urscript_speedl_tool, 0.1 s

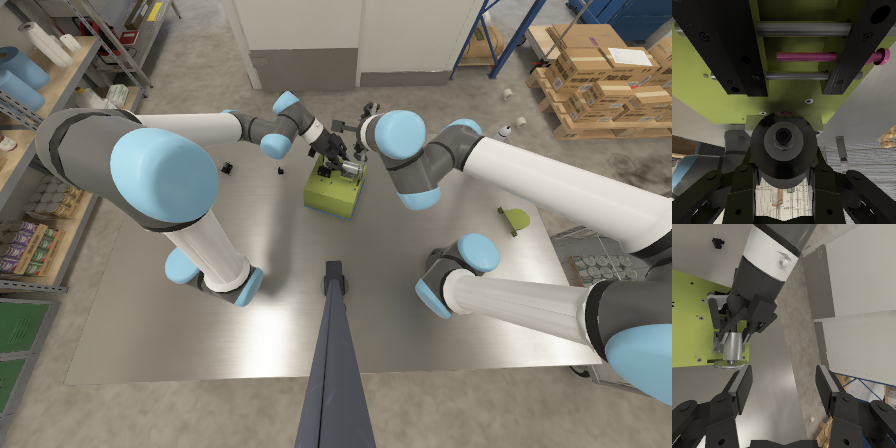R 68 482 479, -15 70 70, 19 -68 71, 64. L 32 676 524, 66 71 -23, 32 0 95, 38. Camera 840, 0 92 39, 100 0 0

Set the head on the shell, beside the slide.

speedl(in_tool([0.000, 0.000, 0.000, 0.00, 0.00, 0.00]), a=5) # right
rq_move(64) # right
speedl(in_tool([0.020, -0.003, 0.011, 0.00, 0.00, 0.00]), a=5) # left
rq_move(255) # left
